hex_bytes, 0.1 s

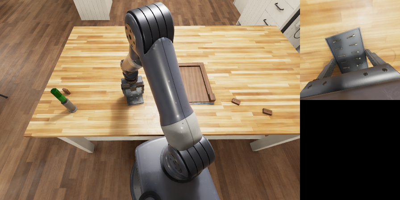R -97 698 471, -1 100 0, 98 1 20, 96. Base. Camera 1480, 0 86 51, 100 0 0

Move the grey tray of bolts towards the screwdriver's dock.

7F97FE81980080080037D800800800
